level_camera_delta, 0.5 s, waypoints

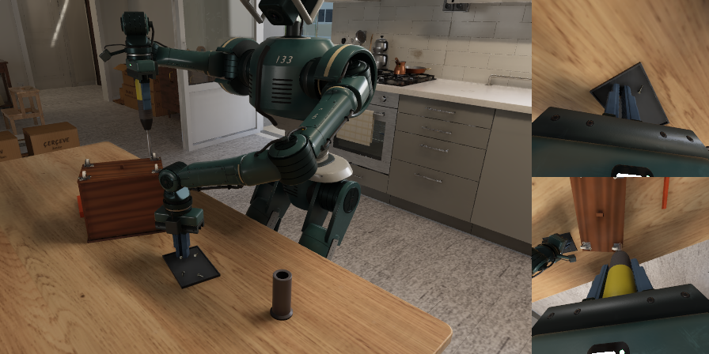R -339 230 1105, 0 100 0, -54 0 84, 37. L -210 562 866, 1 100 0, 97 -1 -23, 7. Base. Camera 577, 0 38 93, 100 -1 0

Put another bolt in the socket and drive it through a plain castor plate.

R500498500500500500464 L500501500500500500493 B500500500
